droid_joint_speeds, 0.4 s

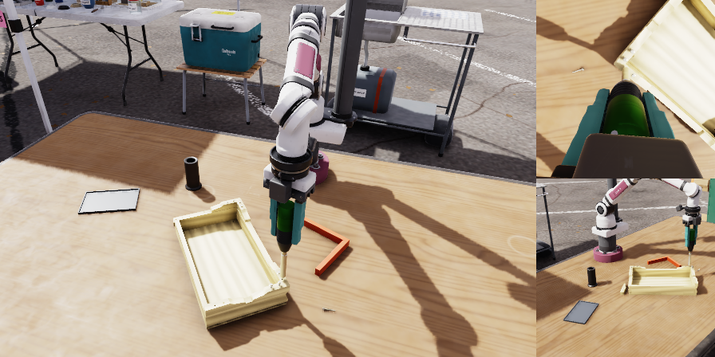R joints -9 42 67 -24 84 0, 493 76 185, 1 0 -100, -25 -97 0, 33. Camera 1044 201 688, -79 -23 -56, -29 96 2

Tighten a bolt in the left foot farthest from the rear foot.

[0.01, 0.02, 0.05, 0.06, -0.10, 0.02, 1.00]
